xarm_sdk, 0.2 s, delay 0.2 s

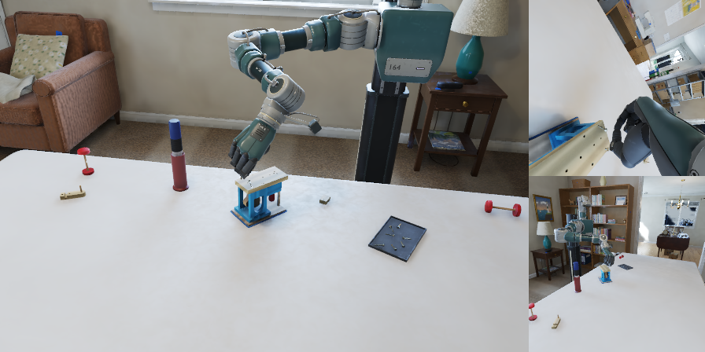R 567 -409 134, -9 -37 -93, 96 -26 1, 0, tips 17 40 107, 19 52 108, 7 44 74, -10 41 66, -21 39 60. Base. Camera 1442 -235 662, -85 -12 -51, -15 99 1
arm.set_servo_cartesian([567.5, -408.5, 134.5, 179.5, 22.2, 74.5])
arm.set_gripper_position(0)
arm.move_thumb(17.3, 40.3, 106.6)
arm.move_index(18.9, 52.3, 108.4)
arm.move_middle(6.5, 43.7, 73.9)
arm.move_ring(-10.1, 40.6, 66.0)
arm.move_little(-21.3, 39.1, 59.8)
base.move(0.0, 0.0, 0.0)

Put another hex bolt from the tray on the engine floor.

arm.set_servo_cartesian([560.5, -412.5, 125.3, 179.8, 9.9, 58.9])
arm.move_thumb(17.3, 40.3, 105.6)
arm.move_index(18.9, 49.3, 107.4)
arm.move_middle(6.6, 43.7, 71.6)
arm.move_ring(-10.1, 40.6, 64.0)
arm.move_little(-21.3, 39.1, 57.8)
base.move(0.0, 0.1, 0.0)
